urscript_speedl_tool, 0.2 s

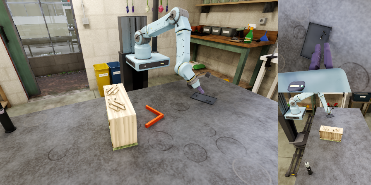R 384 446 817, 66 74 -15, -23 1 -97, 10. Base. Camera 521, -1 48 88, 100 2 0

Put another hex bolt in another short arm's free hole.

speedl(in_tool([-0.023, -0.047, 0.049, -0.52, 0.36, 0.55]), a=5)
rq_move(220)
set_base([0.000, 0.000, 0.00])
